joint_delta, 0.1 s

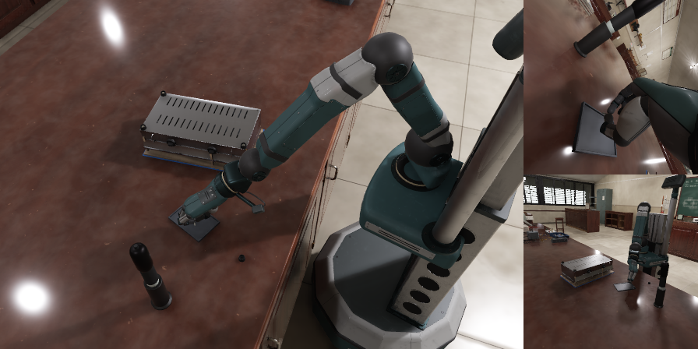R joints -46 26 112 -12 -20, 483 446 35, 36 8 -93, 45 86 25, 0, tips 18 35 106, 19 53 108, 7 44 70. Torso joints 428. Base. Camera 13 847 944, 34 -53 -78, -84 -53 -1

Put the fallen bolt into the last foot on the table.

R475480543459422500t500501499i501498499m500500500 B500500500
